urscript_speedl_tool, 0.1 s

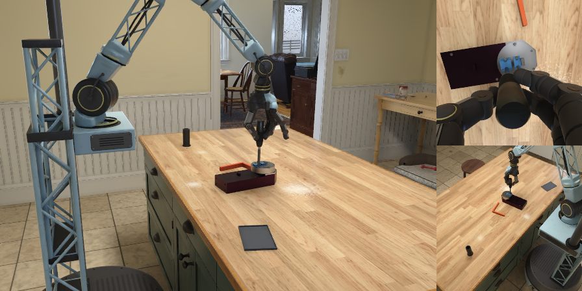R 172 389 1577, 1 99 10, 97 -4 26, 16, tips 0 -21 175, 30 14 177, 0 18 177, -30 95 176. Camera 1362, 0 26 96, 100 0 0

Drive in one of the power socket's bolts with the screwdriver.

speedl(in_tool([0.000, 0.000, 0.000, 0.00, 0.00, 0.00]), a=5)
rq_move(253)
set_thumb([0.000, 0.000, 0.000])
set_index([0.000, 0.000, 0.000])
set_middle([0.000, 0.000, 0.000])
set_ring([0.000, 0.000, 0.000])
